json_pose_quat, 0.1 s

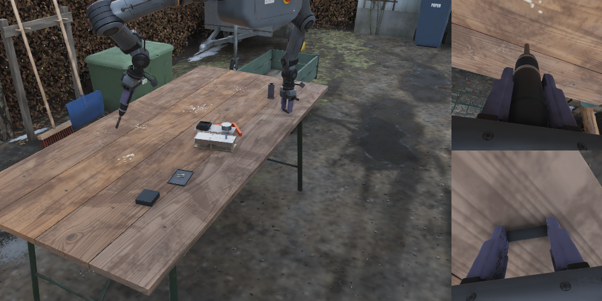R 266 -564 26, 0 -1 -100, -98 22 0, 47. L 405 373 295, 36 21 -91, -50 86 0, 33. Base. Camera -1121 1213 975, 64 -60 -48, -68 -73 0
{"right": {"position": [0.266, -0.564, 0.026], "rotation": [0.001, 0.626, -0.780, 0.002], "gripper": 0.047}, "left": {"position": [0.405, 0.373, 0.295], "rotation": [0.209, -0.255, 0.942, 0.057], "gripper": 0.033}, "base": [0.000, 0.000, 0.000]}

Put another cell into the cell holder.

{"right": {"position": [0.266, -0.556, 0.048], "rotation": [-0.001, 0.612, -0.791, -0.002], "gripper": 0.038}, "left": {"position": [0.405, 0.372, 0.296], "rotation": [0.210, -0.255, 0.942, 0.057], "gripper": 0.000}}
